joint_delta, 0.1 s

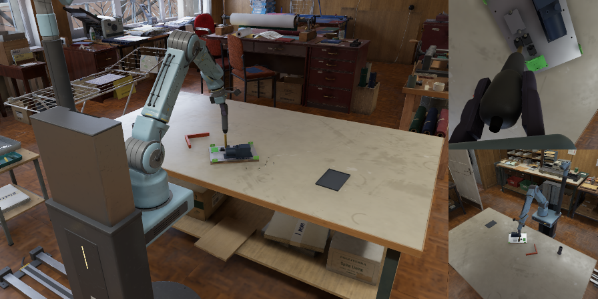R joints 1 34 13 94 -45 61 -103, 614 27 965, 11 -24 -96, -91 -41 0, 34. Torso joints 490. Base. Camera -697 -812 1543, 75 49 -44, 53 -85 -2

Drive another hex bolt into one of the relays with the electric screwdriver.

R501501500501507498496485 T507
